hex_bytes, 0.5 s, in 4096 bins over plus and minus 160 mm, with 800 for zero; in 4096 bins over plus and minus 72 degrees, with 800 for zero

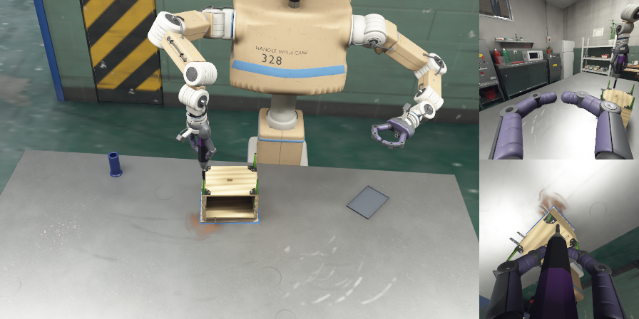R -88 1127 1299, 8 99 10, -73 -1 68, 27, tips 0 -26 146, 0 18 146. L 471 1057 1286, -74 0 -68, -68 -1 74, 5, tips 0 11 130, 0 -11 131. Base. Camera 1416, 2 66 75, 100 -3 0

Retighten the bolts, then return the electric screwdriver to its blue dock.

7FD8027F4800800800E878008008008008008008028037FA800800800F54800800800800800800800800800
